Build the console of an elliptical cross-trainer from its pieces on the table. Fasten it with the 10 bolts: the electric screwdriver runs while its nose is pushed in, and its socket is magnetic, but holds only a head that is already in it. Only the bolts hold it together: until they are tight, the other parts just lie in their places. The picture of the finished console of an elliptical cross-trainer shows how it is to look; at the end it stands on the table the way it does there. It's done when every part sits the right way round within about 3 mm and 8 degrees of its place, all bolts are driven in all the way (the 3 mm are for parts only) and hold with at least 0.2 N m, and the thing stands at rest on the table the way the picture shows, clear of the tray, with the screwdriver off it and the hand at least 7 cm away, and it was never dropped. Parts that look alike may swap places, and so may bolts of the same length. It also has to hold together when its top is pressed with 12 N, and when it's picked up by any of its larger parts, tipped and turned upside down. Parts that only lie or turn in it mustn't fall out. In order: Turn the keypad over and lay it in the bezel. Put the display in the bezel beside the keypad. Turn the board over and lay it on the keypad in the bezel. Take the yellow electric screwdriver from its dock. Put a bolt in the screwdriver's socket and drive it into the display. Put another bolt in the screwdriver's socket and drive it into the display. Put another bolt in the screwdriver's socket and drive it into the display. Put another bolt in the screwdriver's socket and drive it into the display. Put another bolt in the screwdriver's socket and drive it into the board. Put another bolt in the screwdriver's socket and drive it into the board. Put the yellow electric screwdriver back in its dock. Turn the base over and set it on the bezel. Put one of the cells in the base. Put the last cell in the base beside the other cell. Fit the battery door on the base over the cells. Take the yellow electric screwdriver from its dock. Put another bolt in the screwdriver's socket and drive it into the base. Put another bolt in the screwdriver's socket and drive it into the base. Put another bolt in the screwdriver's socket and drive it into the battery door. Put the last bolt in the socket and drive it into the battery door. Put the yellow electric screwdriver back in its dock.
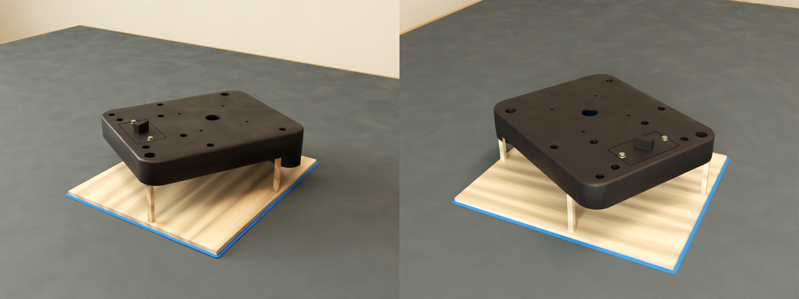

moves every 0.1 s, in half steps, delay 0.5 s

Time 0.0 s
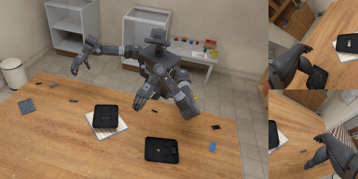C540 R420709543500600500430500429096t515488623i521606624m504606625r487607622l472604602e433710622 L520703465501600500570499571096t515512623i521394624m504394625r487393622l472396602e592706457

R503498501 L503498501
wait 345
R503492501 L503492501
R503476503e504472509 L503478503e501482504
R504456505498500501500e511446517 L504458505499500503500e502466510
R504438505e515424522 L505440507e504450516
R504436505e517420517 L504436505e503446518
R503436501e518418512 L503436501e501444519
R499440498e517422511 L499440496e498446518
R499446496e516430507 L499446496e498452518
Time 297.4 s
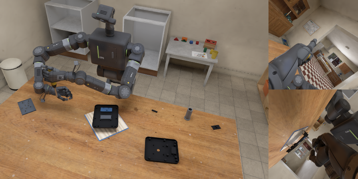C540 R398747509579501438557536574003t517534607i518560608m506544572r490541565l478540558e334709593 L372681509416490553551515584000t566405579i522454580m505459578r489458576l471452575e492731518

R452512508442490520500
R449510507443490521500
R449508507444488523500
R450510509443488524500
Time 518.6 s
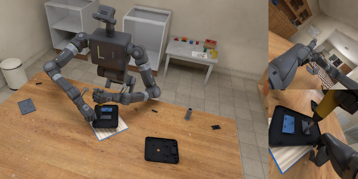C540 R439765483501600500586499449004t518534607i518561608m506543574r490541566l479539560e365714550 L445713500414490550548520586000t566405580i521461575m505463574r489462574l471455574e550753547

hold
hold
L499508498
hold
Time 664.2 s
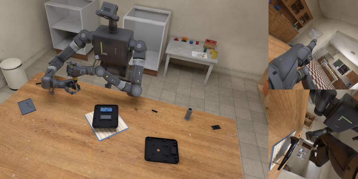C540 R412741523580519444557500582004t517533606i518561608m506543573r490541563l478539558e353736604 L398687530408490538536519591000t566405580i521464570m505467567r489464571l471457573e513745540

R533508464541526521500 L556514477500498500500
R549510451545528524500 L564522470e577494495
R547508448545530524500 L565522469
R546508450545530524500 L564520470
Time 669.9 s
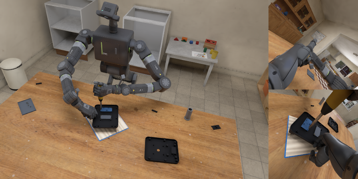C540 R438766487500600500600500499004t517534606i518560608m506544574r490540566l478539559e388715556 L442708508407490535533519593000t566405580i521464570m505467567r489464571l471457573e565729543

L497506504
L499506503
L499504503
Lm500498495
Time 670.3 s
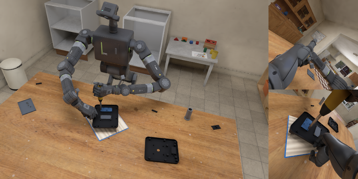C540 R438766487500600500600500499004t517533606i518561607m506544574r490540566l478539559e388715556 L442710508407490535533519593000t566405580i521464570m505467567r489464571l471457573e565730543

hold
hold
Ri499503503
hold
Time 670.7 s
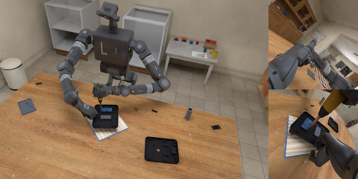C540 R438766487500600500600500499004t517533607i518561607m506544574r490540566l478539559e388715556 L442711508407490535533519593000t566405580i521464570m505467567r489464571l471457573e564730544

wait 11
Ri499503501
hold
hold
hold
Lr500499495
hold
hold
hold
hold
hold
hold
hold
hold
hold
hold
Ri499503502 L501496502
hold
hold
hold
hold
hold
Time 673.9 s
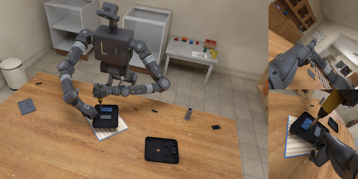C540 R438766487500600500600500499004t517533607i518561608m506544574r490540566l478539559e388715556 L442711508407490535533519593000t566405580i521464570m505467566r489465570l471457573e564730544

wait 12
Ri499503503
hold
hold
hold
Ri499504502
Ri499504501
hold
hold
hold
hold
hold
hold
Ri499503502
hold
hold
hold
hold
L499500503
L499504503
L499510503
L499512503
L498514501
L500512500
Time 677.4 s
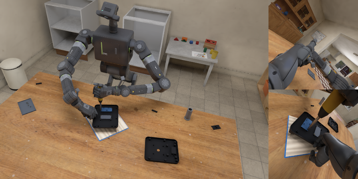C540 R438766487500600500600500499004t517533606i518561608m506544574r490540566l478539559e388715556 L442711508407490535533519593000t566405580i521464570m505467566r489465570l471457573e565730544

hold
hold
hold
L499510498
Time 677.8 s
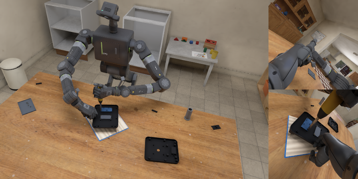C540 R438766487500600500600500498004t517533606i518561608m506544574r490540566l478539559e388714556 L442713509407491535533520592000t566405580i521464570m505467566r489465570l471457573e565730544

hold
hold
Ri499502502
hold
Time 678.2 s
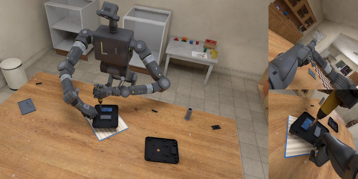C540 R438766487500600500600500498004t517533606i518561608m506544574r490540566l478539559e388714556 L442713509407491536533520592000t566405580i521464570m505467566r489465570l471457573e565730544

hold
L502510499
hold
Ri499502501
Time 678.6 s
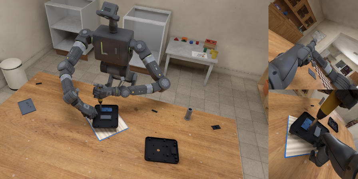C540 R438766487500600500600500498004t517533606i518561608m506544574r490540566l478539559e388714556 L442713509407491535533520592000t566405580i521464570m505467566r489465570l471457573e565730544

hold
hold
L500510500
hold
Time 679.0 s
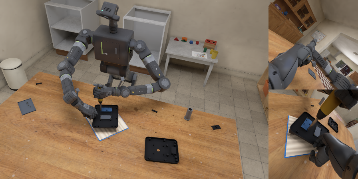C540 R438765487500600500600500498004t517533606i518560608m506544574r490540566l478539559e388714556 L442713509407491535533520592000t566405580i521464570m505467566r489465571l471457573e565730544

hold
hold
hold
hold
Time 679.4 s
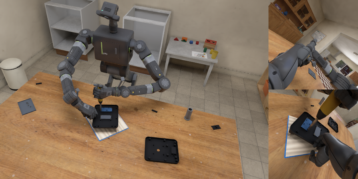C540 R438766487500600500600500498004t517533607i518560608m506544574r490540566l478539559e388714556 L442713509407491535533520592000t566405580i521464570m505467566r489465571l471457573e565730544

Ri499503501 L502510499
hold
hold
L499510498
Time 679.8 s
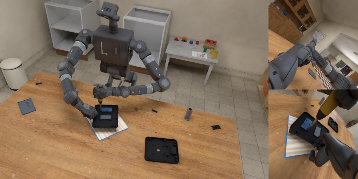C540 R438766487500600500600500498004t517533607i518560608m506544574r490540566l478539559e388714556 L442714509407491535533520592000t566405580i521464570m505467566r489465571l471457573e565730544

hold
hold
L502510499
hold
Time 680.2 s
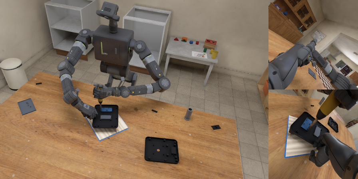C540 R438766487500600500600500498004t517533607i518561608m506544574r490540566l478539559e388714556 L442714509407491536533520592000t566405580i521464570m505467566r489465571l471457573e565730544

hold
Ri500502501
hold
L500510500
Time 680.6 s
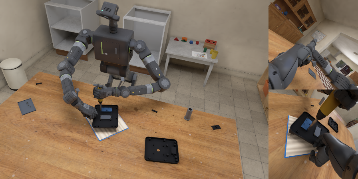C540 R438766487500600500600500498004t517533607i518561608m506544574r490540566l478539559e388714556 L442714509407491535533520592000t566405580i521464570m505467566r489465571l471457573e565730544

hold
hold
hold
hold
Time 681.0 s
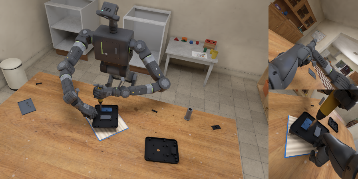C540 R438766487500600500600500498004t517533607i518561608m506544574r490540566l478539559e388714556 L442714509407491535533520592000t566405580i521464570m505467566r489465571l471457573e565730544

L502510499
hold
Ri499502502 L500510500
hold
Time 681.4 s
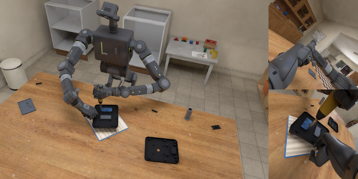C540 R438766487500600500600500498004t517533606i518561608m506544574r490540566l478539559e388714556 L442714509407491535533520592000t566405580i521464570m505467566r489465570l471457573e565731544

hold
Le503488494
hold
hold
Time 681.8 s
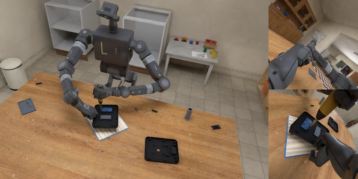C540 R438766487500600500600500498004t517533606i518561608m506544574r490540566l478539559e388714556 L442714509407491535533520592000t566405580i521464570m505467567r489464571l471457573e565731544

hold
Ri499502501
hold
L500494500
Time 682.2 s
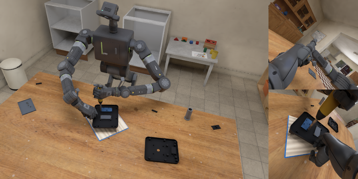C540 R438766487500600500600500498004t517533606i518561608m506544574r490540566l478539559e388714556 L442714509407491535533520592000t566405580i521464570m505467567r489464571l471457573e565729543

L501458502
L501424502
L504406503
R499494503 L502420504
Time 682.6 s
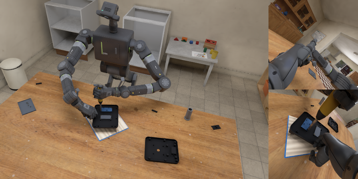C540 R438766487500600500600500498004t517533606i518561608m506544574r490540566l478539559e388714556 L442714509407491535533520592000t566405580i521464570m505467567r489464571l471457573e565729543

R499478503 L499444503
R492454507499502498500 L497462504
R474432512500508496500i500499500 L497472504
R454422520502516492500i500498499 L497478504
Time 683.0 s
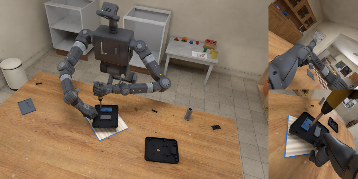C540 R438766487500600500600500499004t517533606i518560608m506544574r490540566l478539559e388714556 L442703509407490535533519593000t566405580i521464570m505467566r489465570l471457573e565727542

R431426528505522488500e419486535 L497486504
R415436537507526487500i500499499
R409438542507528487500
R409436547505528488500
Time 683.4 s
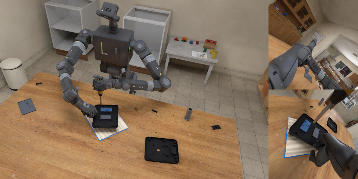C540 R437759488501600500600499497005t517533606i518562609m506544574r490540566l478539559e384713557 L442695508407490535533519593000t566405580i521464570m505467566r489465570l471457573e564726540

R411436550504526491500
R413438554503526494500e423482571
R418442555503524496500
R424442557501524497500
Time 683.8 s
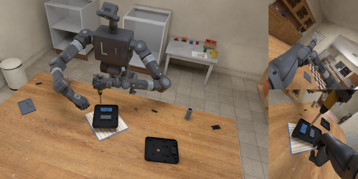C540 R422746494509600503598492480004t517533607i518561608m506544574r490540566l478539559e367711565 L442694508407490535533519593000t566405580i521464570m505467566r489465570l471457573e564726540

R428444564502524499500
R431444571503522501500
R433444579502522504500
R437444582501522506500
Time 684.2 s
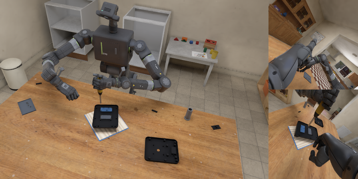C540 R406734504514599502592488463004t517534606i518561608m506544574r490540566l478539559e352708579 L442693508407490535533519593000t566405580i521464570m505467566r489465570l471457573e564726540

R444446587502524508500
R453448586502524508500e464458594
R461452587501522511500
R469458582502520512500
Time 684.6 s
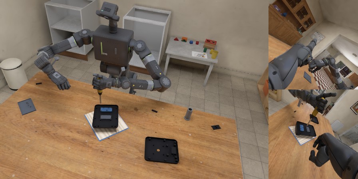C540 R392723517514599500585488449004t517534606i518561608m506544574r490540566l478539559e341704595 L442694508407490535533519593000t566405580i521464570m505467566r489465570l471457573e564726540

R480466572502516512500
R485472560501514511500
R491480546502510508500
R494486531503506505500
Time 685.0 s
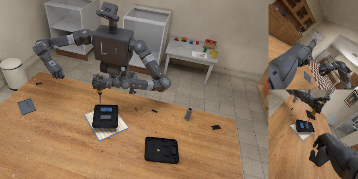C540 R382713533508600499577493436004t517534606i518561608m506544574r490540566l478539559e334696614 L442694508407490535533519593000t566405580i521464570m505467566r489465570l471457573e564726540

R497494515
R500496504
R503498501500500500500
hold
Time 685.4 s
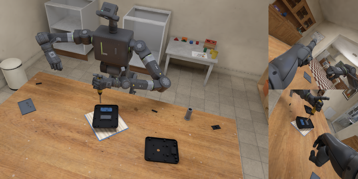C540 R378708546501600499570499429004t517534606i518561608m506544574r490540566l478539559e332691626 L442693509407490535533519593000t566405580i521464570m505467566r489465570l471457573e564726540

hold
R501498502
hold
hold
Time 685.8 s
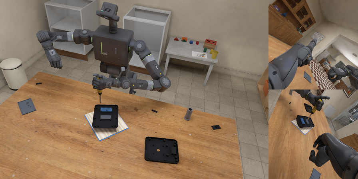C540 R377707547500600500569500428004t517534606i518561608m506544574r490540566l478539559e332690627 L442694508407490535533519593000t566405580i521464570m505467566r489465570l471457573e564726540

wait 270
E505499
E524494
E554487
E589478
E618471
E637465
E644464
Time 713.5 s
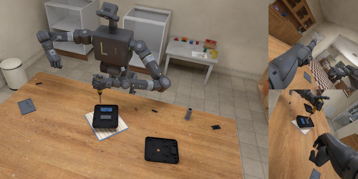C540 R377707547500600500569500428004t517534606i518561608m506544574r490540566l478539559e332690627 L442694509407490535533519593000t566405580i521464570m505467566r489465570l471457573e564726540

E638465
E617471
E584479
hold
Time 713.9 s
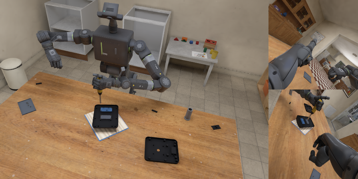C540 R377707547500600500569500428004t517534606i518561608m506544574r490540566l478539559e332690627 L442694509407490535533519593000t566405580i521464570m505467566r489465570l471457573e564726540

hold
hold
hold
hold
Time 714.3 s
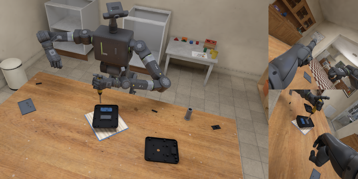C540 R377707547500600500569500428004t517534606i518561608m506544574r490540566l478539559e332690627 L442694509407490535533519593000t566405580i521464570m505467566r489465570l471457573e564726540

hold
hold
hold
hold
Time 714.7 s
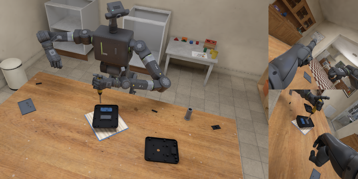C540 R377707547500600500569500428004t517534606i518561608m506544574r490540566l478539559e332690627 L442694509407490535533519593000t566405580i521464570m505467566r489465570l471457573e564726540

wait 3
L506496501
L525498501498494499500
L548498499498486499500
L574498498501478498500
L593496498500472500500
L607496498500468500500
L613498496498468499500
L616498499500468500500
L616500499500466500500m500498495
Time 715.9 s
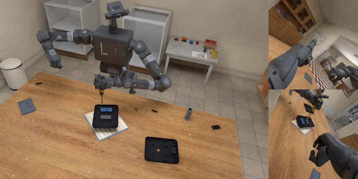C540 R377707547500600500569500428004t517534606i518561608m506544574r490540566l478539559e332690627 L447694508405490530527519594000t566405580i521464570m505467566r489465570l471457573e568731547

L614502497500466500500
L612500494500466500500
L612498494500468500500
L612498494500466500500
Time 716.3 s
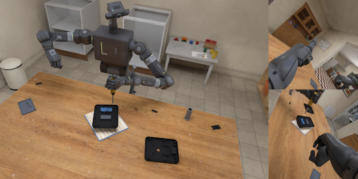C540 R377707548500600500569500428004t517534606i518561608m506544574r490540566l478539559e332690627 L468694506401491509507519598000t566405580i521464570m505467566r489465570l471457573e578736566

L611500495500466500500
L611504495499466502500
L609506494499466502500
L609506494500466500500
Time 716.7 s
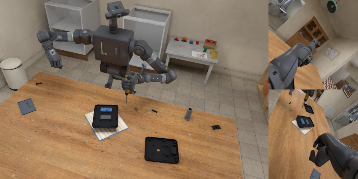C540 R378707548500600500569500428004t517534606i518561608m506544574r490540566l478539559e332690627 L490694505401491487485519597000t566405580i521464570m505467566r489465570l471457573e585736586

L611502495500466500500e488498570
L612500494500466500500
L613500492500466500500
L612502489500466500500
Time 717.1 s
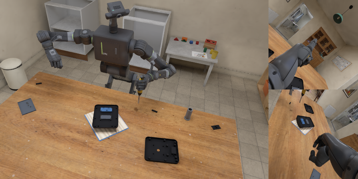C540 R378707548500600500569500428004t517534606i518561608m506544574r490540566l478539559e332690627 L512695503407490465464519591000t566405580i521464569m505467566r489465570l471457573e585737604

L614500490500466500500
L611498491500466500500
L607496493500466500500e477520511
L607496493500464500500
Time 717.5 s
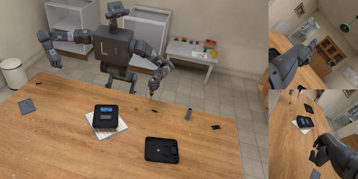C540 R378707548500600500569500428004t517534606i518561608m506544574r490540566l478539559e332690627 L533695502417490445444519581000t566405580i521464569m505467566r489465570l471457573e582736616

L606496492500466500500
L610498490500464500500i501500496e482526484
L608500489500466500500
L608502489502466501500
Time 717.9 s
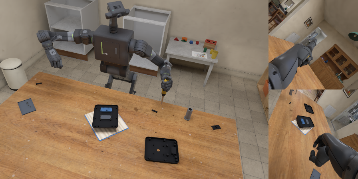C540 R378707548500600500569500428004t517534606i518561608m506544574r490540566l478539559e332690627 L556696500431490428428519567000t566405580i521464569m505468566r489465570l471457573e578739620

L608500489502466501500i500500496m500498495r500499495
L606498488501466498500
L602498490501466498500
L593500489501470498500
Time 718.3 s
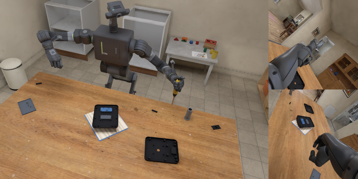C540 R378707548500600500569500428004t517534606i518561608m506544574r490540566l478539559e332690627 L577695498449490414415519548000t566405580i522464569m505468566r489465570l471457573e575743618

L572510490502476501500
L550518491502482501500
L524526496
L506524499
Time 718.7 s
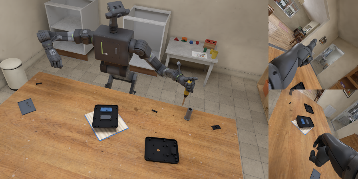C540 R378707548500600500569500428004t517534606i518561608m506544574r490540566l478539559e332690627 L599696496469490405406519528000t566405580i522464569m505468566r489465570l471457573e572748610

L498514499501498498500
hold
hold
L498498499503500499500
